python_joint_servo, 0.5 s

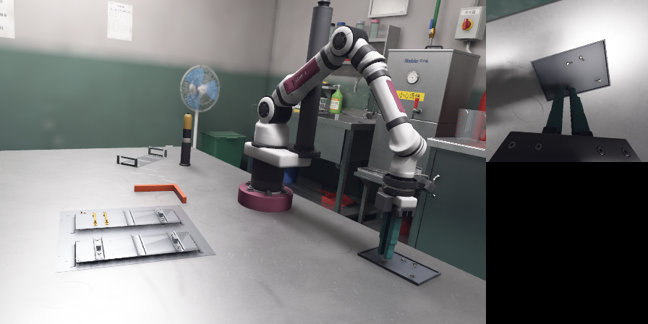R joints -92 45 98 -11 43 100, -12 426 31, 0 0 -100, 32 95 0, 10. Camera 711 862 376, -57 -79 -22, -82 56 10
arm.servo_j([-1.605, 0.793, 1.702, -0.200, 0.745, 1.737])
arm.gripper.move(0.010)

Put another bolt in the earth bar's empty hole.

arm.servo_j([-1.601, 0.828, 1.702, -0.174, 0.699, 1.704])
